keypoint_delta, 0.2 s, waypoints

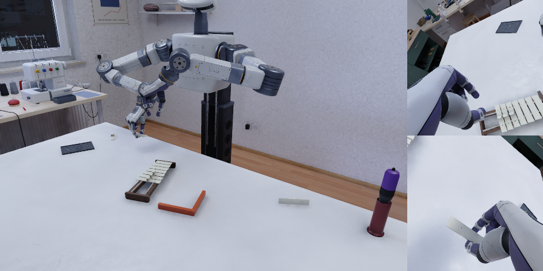R -316 546 1337, 8 100 0, -64 6 -76, 4, tips 16 34 124, 16 62 125, 6 45 63, -11 43 56, -22 42 51. L -181 330 1021, -1 100 2, 99 1 -11, 9, tips 15 -29 125, 16 -64 125, 6 -43 74, -10 -40 66, -22 -39 60. Base. Camera 617, 0 38 93, 100 -1 0

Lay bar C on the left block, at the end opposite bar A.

R488464490531494496536497504t501511497i502489496m500500500r500500500l501499500 L491505502487501519478495518t500501500i499499500m500500500r500500500l500500500 B500500500
